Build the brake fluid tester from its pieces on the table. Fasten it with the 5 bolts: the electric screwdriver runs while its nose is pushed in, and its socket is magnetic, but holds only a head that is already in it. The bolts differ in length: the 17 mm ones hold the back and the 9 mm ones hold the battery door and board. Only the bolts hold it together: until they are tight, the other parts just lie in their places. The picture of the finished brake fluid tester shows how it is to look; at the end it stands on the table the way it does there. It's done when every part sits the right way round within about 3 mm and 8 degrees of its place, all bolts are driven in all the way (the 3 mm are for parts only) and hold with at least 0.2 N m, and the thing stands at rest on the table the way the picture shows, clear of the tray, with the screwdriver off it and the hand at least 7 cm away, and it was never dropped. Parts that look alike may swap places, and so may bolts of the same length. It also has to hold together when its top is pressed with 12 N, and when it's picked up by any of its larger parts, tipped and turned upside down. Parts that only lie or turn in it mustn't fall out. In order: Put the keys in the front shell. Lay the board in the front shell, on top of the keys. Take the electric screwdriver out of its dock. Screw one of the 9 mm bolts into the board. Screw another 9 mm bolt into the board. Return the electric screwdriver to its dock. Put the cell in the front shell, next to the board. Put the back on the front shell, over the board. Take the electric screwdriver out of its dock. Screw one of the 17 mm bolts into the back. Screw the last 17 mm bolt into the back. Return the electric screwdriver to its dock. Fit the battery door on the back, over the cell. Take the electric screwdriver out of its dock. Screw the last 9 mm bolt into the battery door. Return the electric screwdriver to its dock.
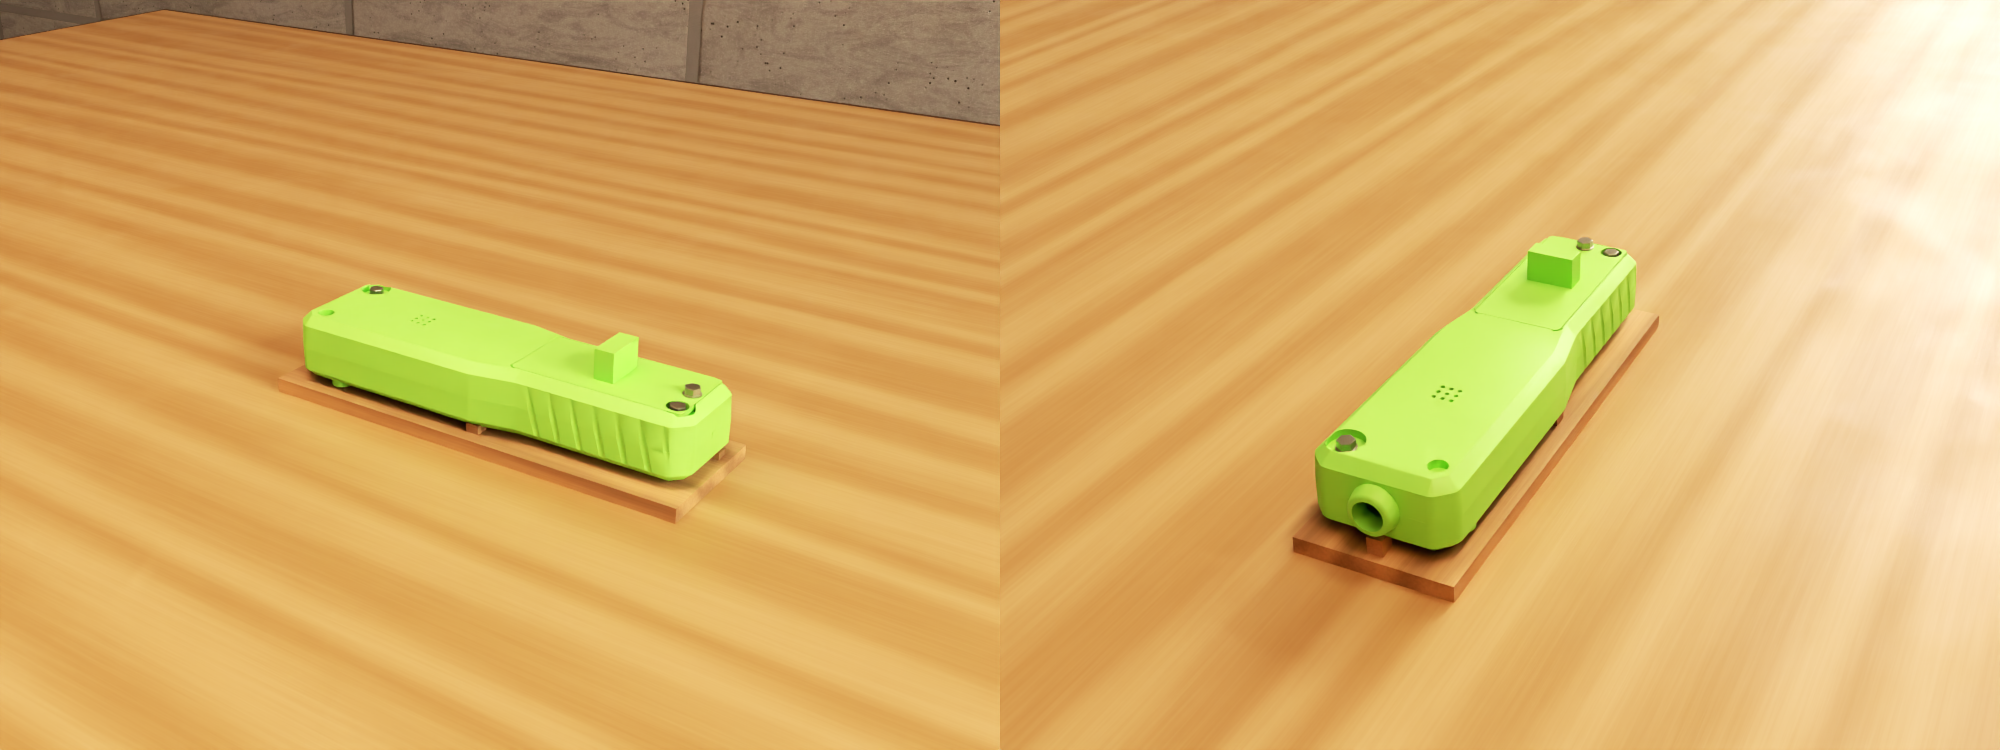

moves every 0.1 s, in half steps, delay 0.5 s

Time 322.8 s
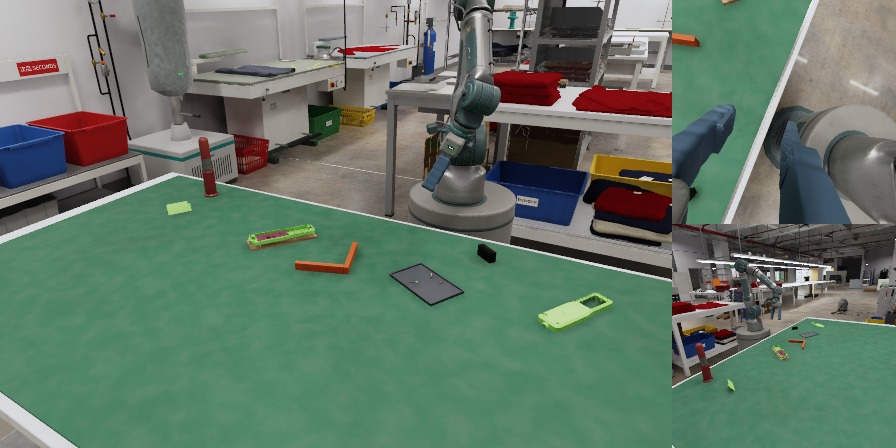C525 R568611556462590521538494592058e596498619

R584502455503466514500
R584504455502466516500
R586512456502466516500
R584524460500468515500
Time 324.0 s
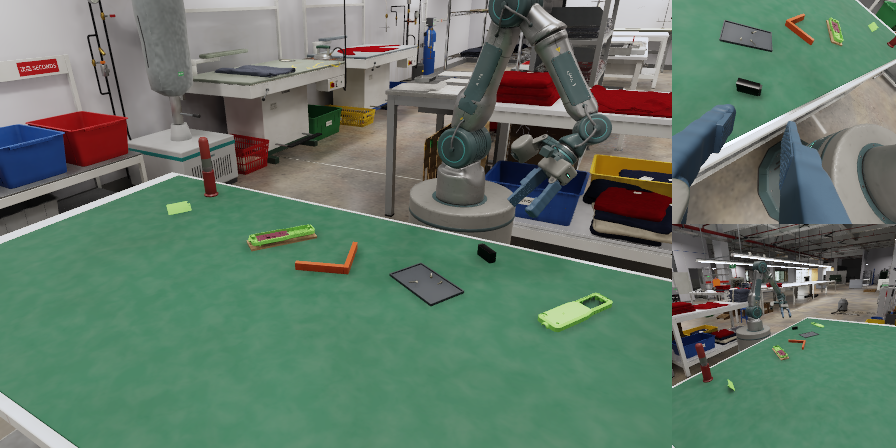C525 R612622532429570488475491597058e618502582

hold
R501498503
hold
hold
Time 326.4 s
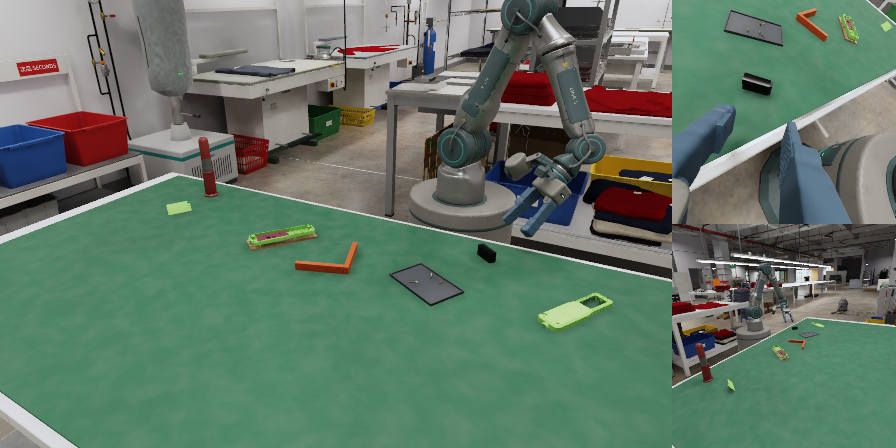C525 R603630525430570489475491596058e617504573

R494512500
hold
hold
R499498502
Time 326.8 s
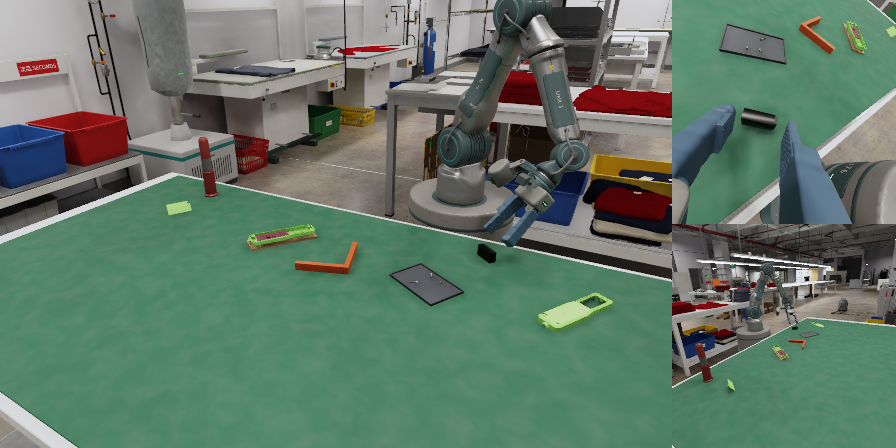C525 R590631516430570489476491597058e613505568

hold
hold
hold
hold
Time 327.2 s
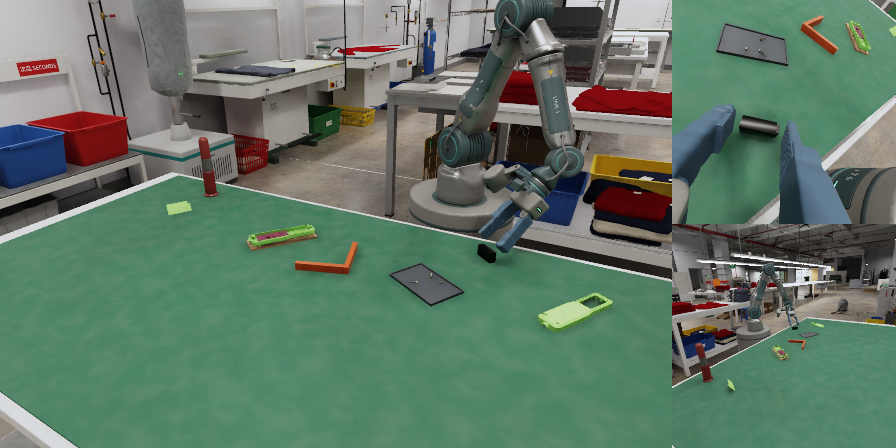C525 R589633515430570488476492597058e614506566

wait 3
R499500502
R496508500
R496518500500498500500
R497526503
R501526503
R501522503
R500514500500500500500
R497506501
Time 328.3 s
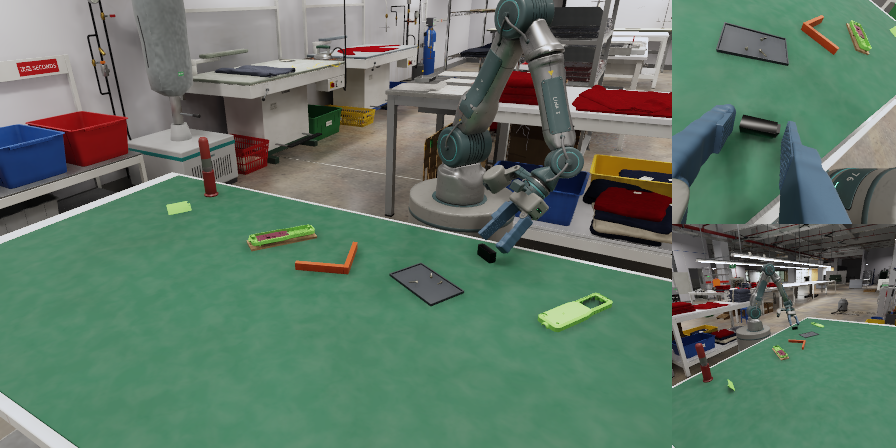C525 R588634515430570488476492597058e614507564

hold
R499498502
R502498501500500500484
hold
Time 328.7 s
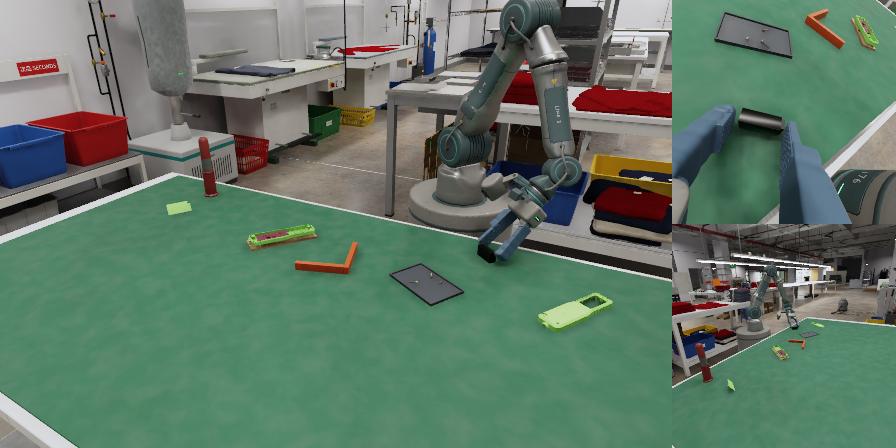C525 R588640515430570488475492596058e616509560

hold
hold
hold
R499492502
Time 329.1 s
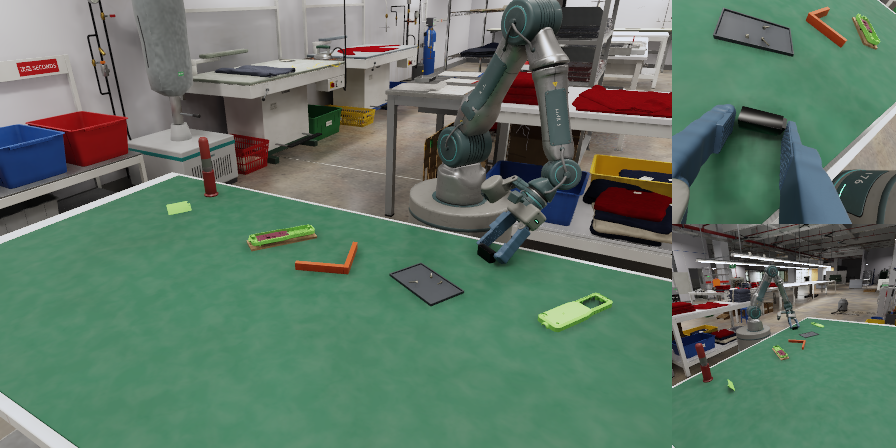C525 R588640514430570488475492596058e616510560

R499482502
R499468502
R498456504
R498460504
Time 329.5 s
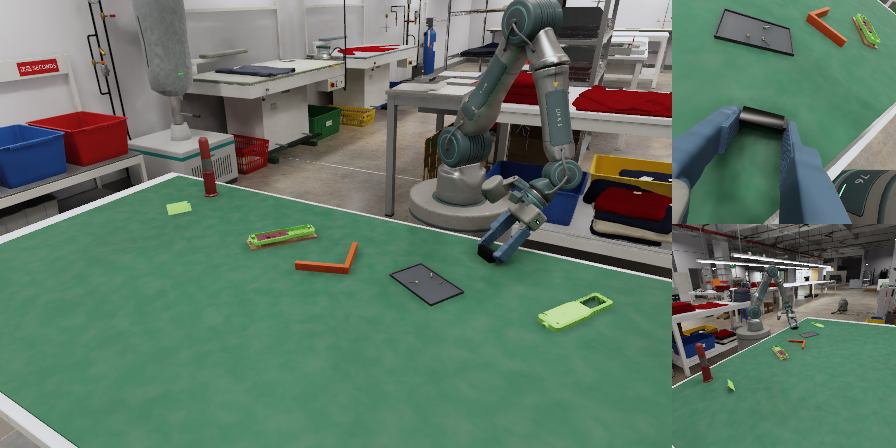C525 R588640514430570488475492596052e617510559

R499468502
R500482500
hold
hold
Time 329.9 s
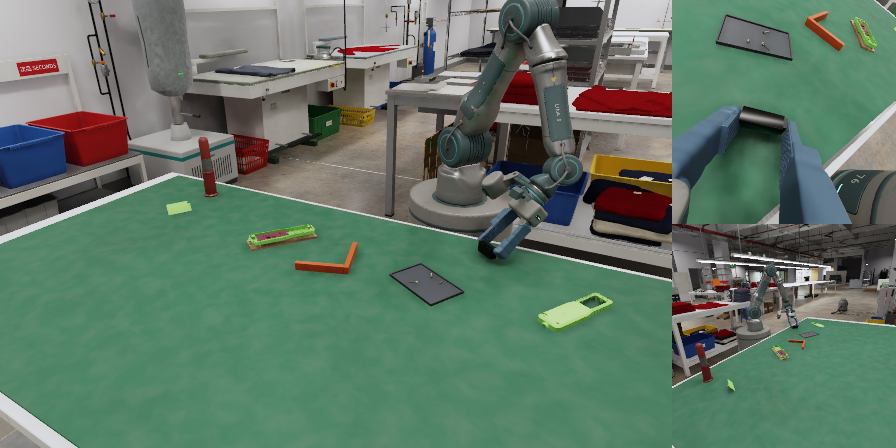C525 R588635514430570488475491596052e614507564

hold
hold
hold
hold
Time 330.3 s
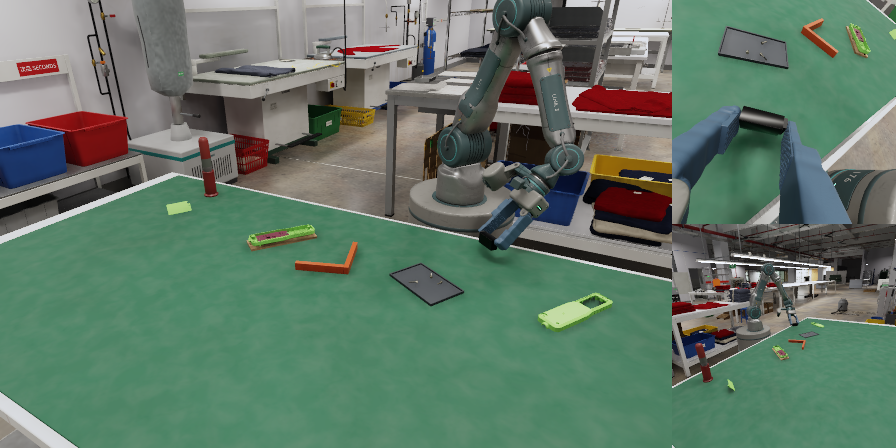C525 R588631514430570488475491596052e613505567

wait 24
R498486504498502499500
R498460506499506497500
R492438510500514496500
R484438517501524492500
R479452519502532490500
R478468517501538487500
R479478515499538487500
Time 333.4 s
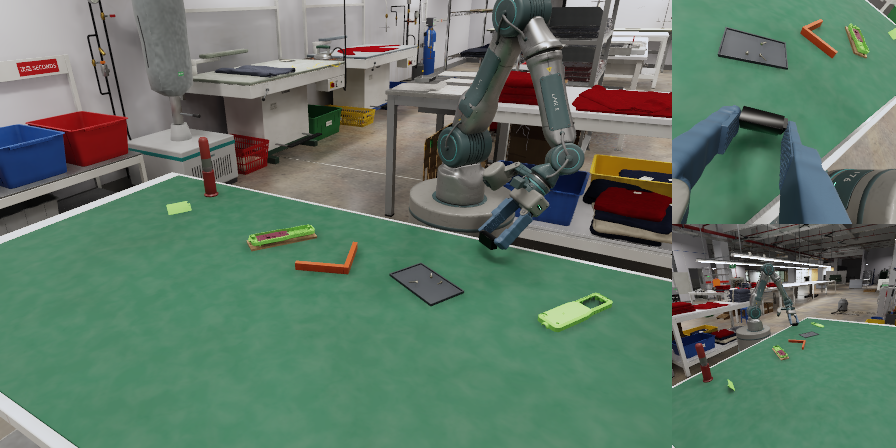C525 R588629514430571489476492597052e611504570

R478488517499538487500
R480492517497538488500
R480494516497538488500
R479496515497536488500
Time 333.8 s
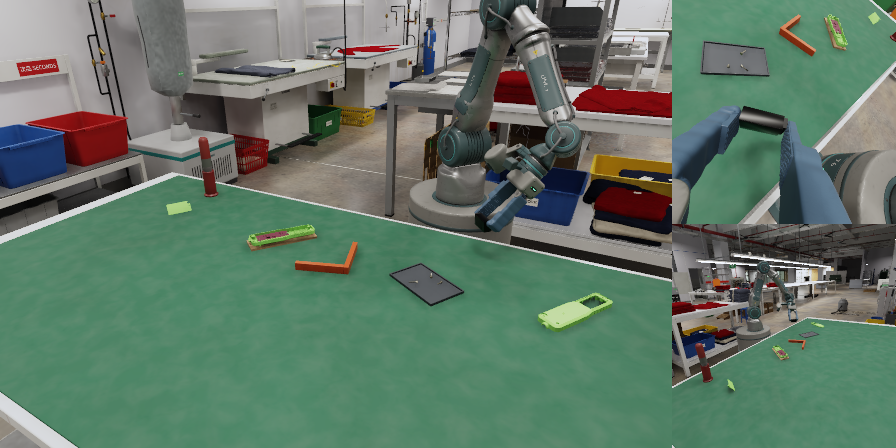C525 R584619517435576504496491600052e605501576

R479498515495536487500
R479500515494538489500
R479500515494538489500
R479500513494538489500
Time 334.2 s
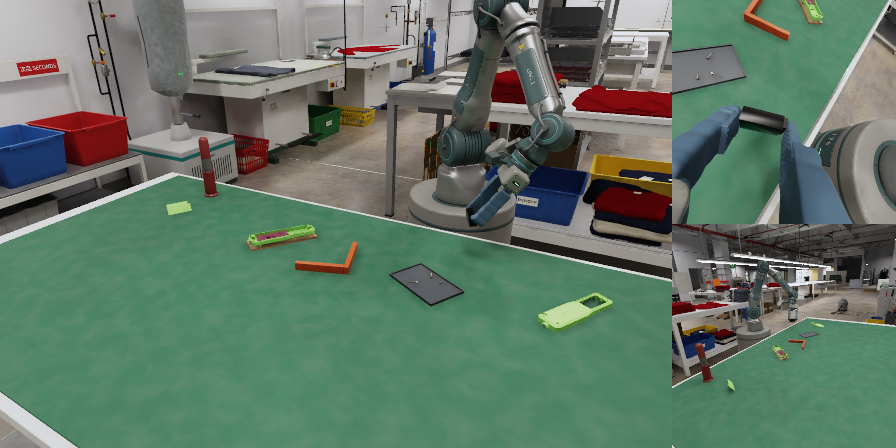C525 R580618520446582520522492597052e601501576

R477498512491536490500
R477496512491536490500
R479498513489538489500
R480498511489538491500
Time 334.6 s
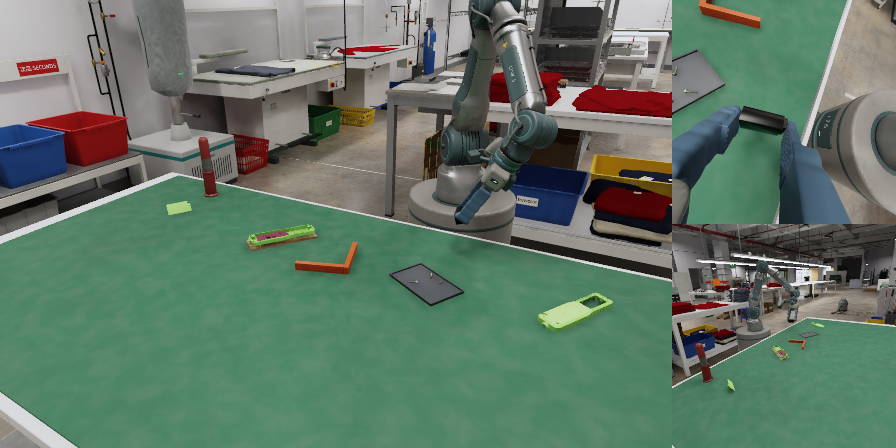C525 R576618523460587529546492588052e597501576

R479498513489536491500
R477496514490536493500
R477496512488538493500
R478498510487538495500
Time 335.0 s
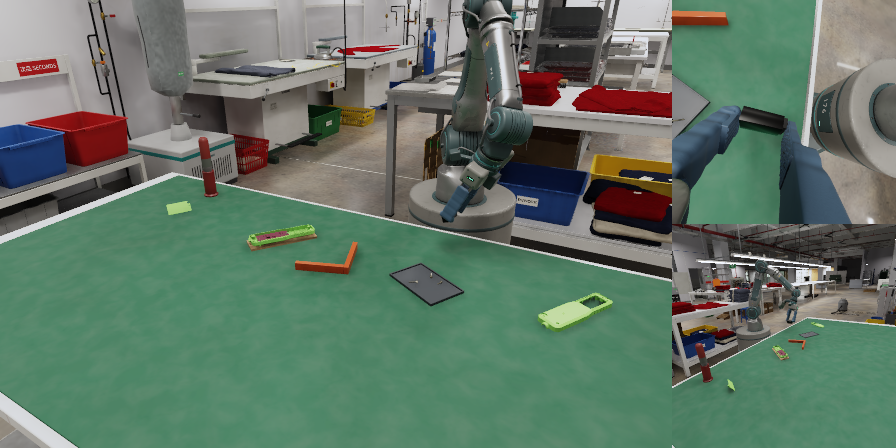C525 R571618525476591533567492573052e593500578

R478498510487538495500
R478498510487536495500
R479496509486536496500
R480496511486538496500
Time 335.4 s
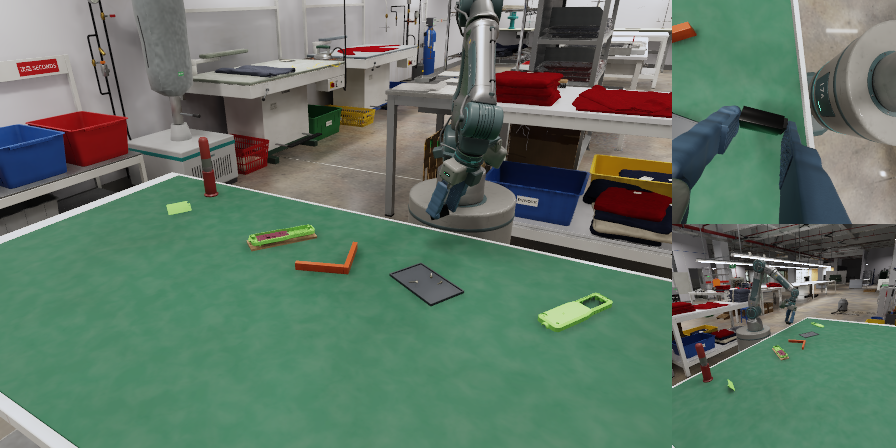C525 R567618527490595530584492554052e590500581

R478496510487538499500
R476496511487538499500
R475496509485536500500
R475496509485536500500
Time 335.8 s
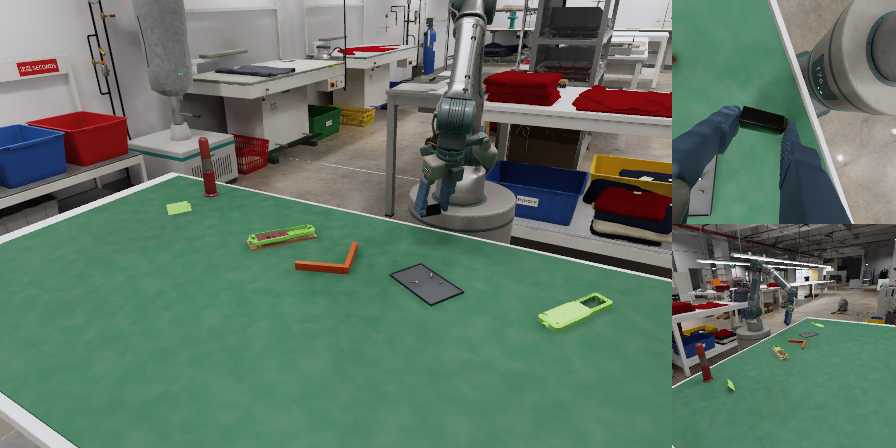C525 R563619529501597523595492530052e588499585

R476496510486538503500
R476498510486538503500
R478498510486538503500
R476496510488536503500
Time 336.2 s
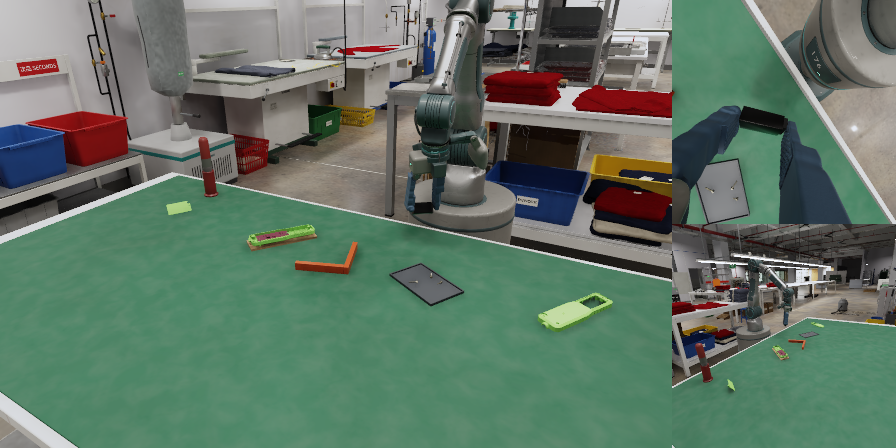C525 R558619531508599512600492505052e588498590

R476498510487538505500
R475498509486538507500
R476496511488538508500
R474496511488536508500
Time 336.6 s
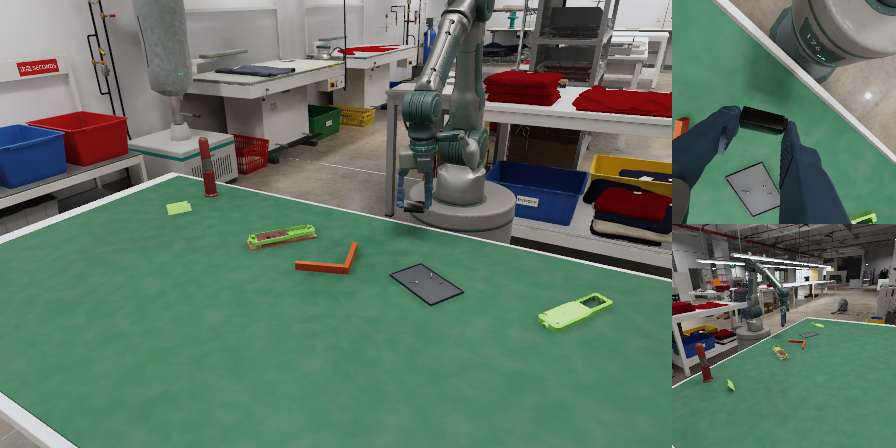C525 R553619532508600500597492479052e589497596

R474498511488536508500
R474498511490538509500
R474496511489538511500
R475494509491538511500
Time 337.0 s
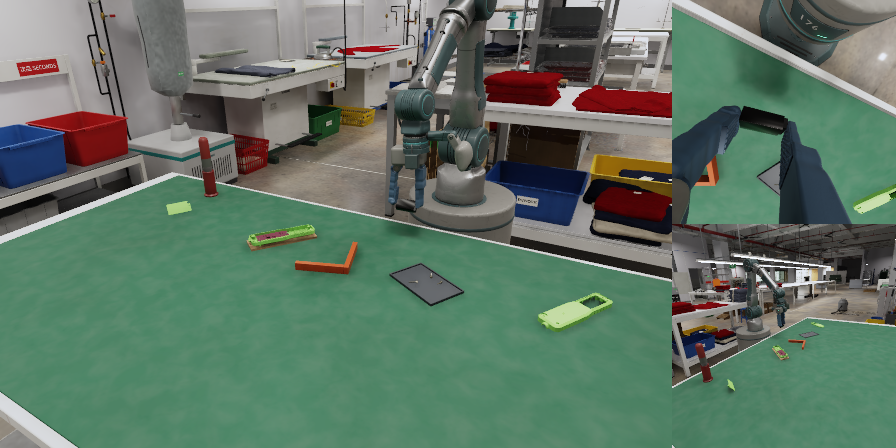C525 R548619534503599489589492454052e592497600

R474494511491536511500
R475494509491536511500
R473496512491538511500
R473496512493538512500
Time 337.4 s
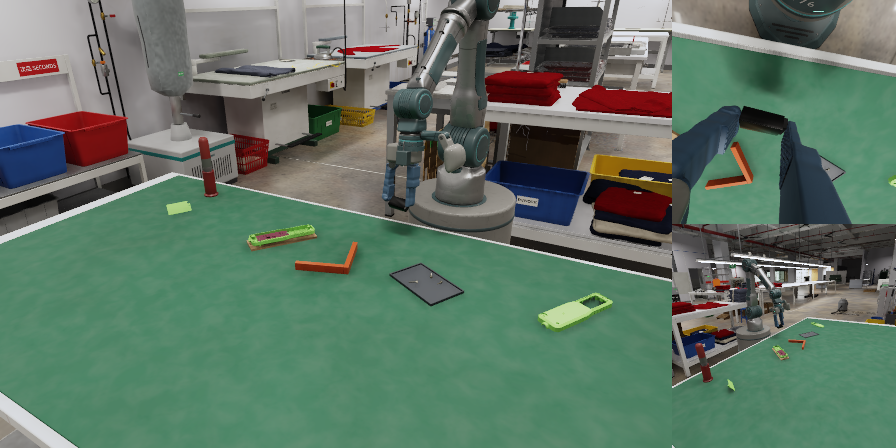C525 R542619536494598481574492433052e595497604

R471496512494538515500
R471498512496538516500
R471496512496538516500
R471496512496538514500
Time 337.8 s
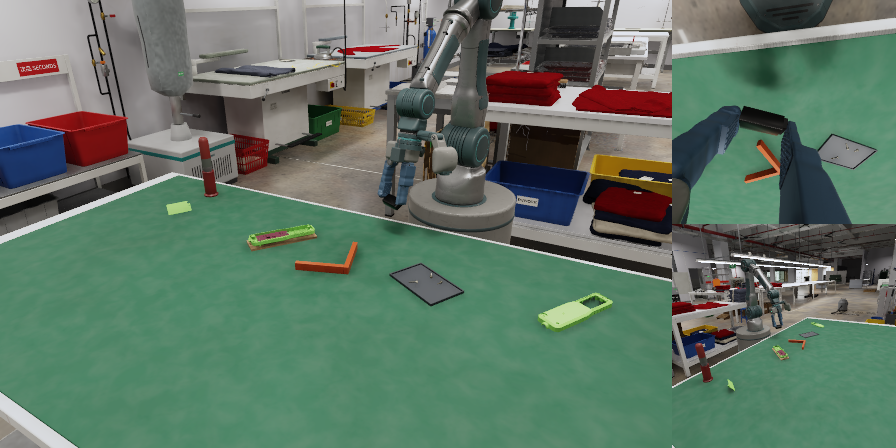C525 R537619538481596478554492417052e597497607

R473494512496538514500
R472496514496538514500
R473496517498538514500
R474496520500538515500
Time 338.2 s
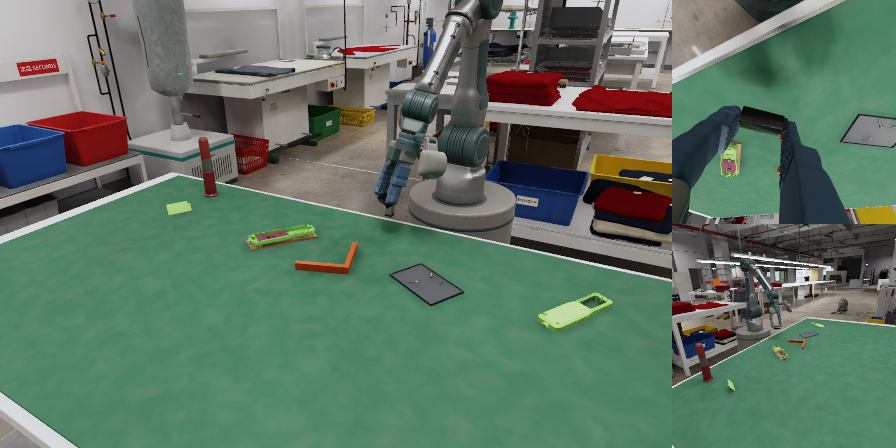C525 R530619540467593482531492405052e597497607

R476494520500538515500
R477494519500538515500
R475496518502538516500
R474500515505538515500
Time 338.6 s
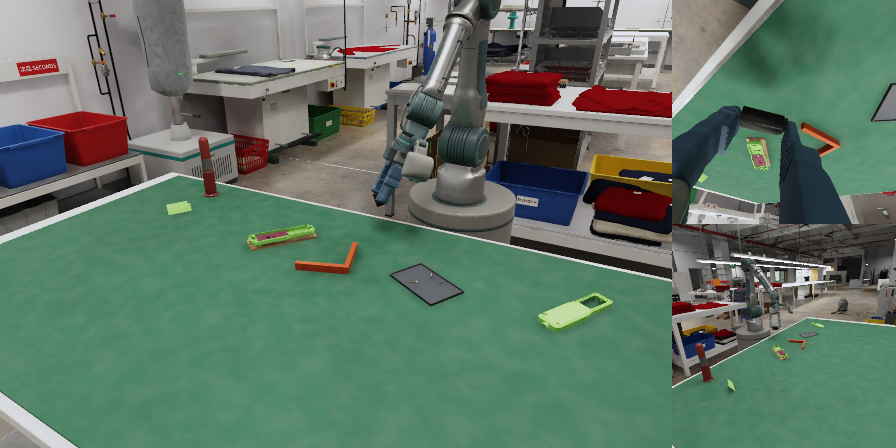C525 R525618542455589490506492401052e595497605

R476504516505538515500
R478510517505538513500
R478514517505538513500
R475524518505538513500
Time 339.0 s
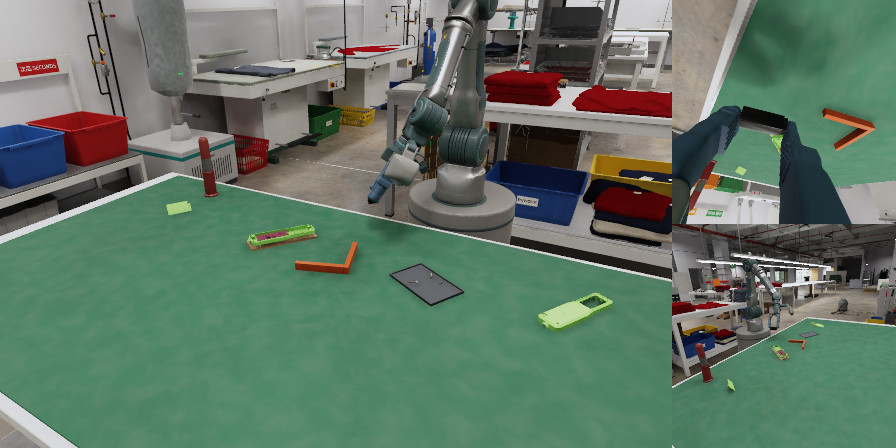C525 R519618546445584504480492402052e592497599

R475536518508536512500
R480548516509532510500
R486556512506524507500
R492552508502514505500
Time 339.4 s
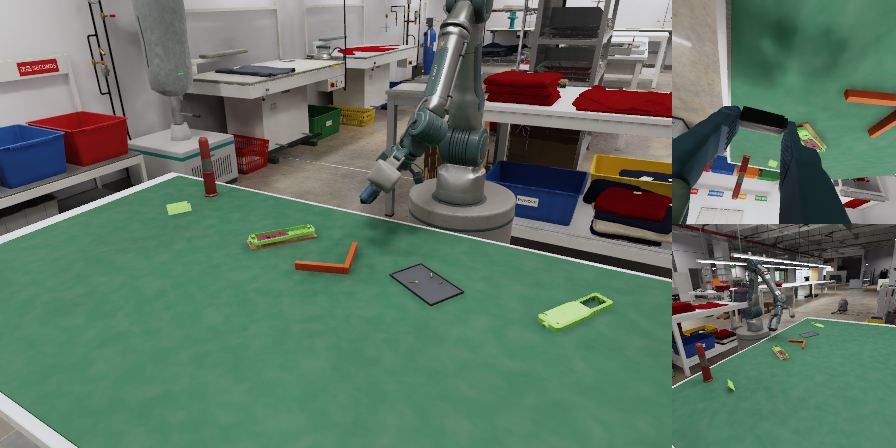C525 R514620549441578522456492411052e585499588

R500540506501506503500
R505524504
R506510502
hold
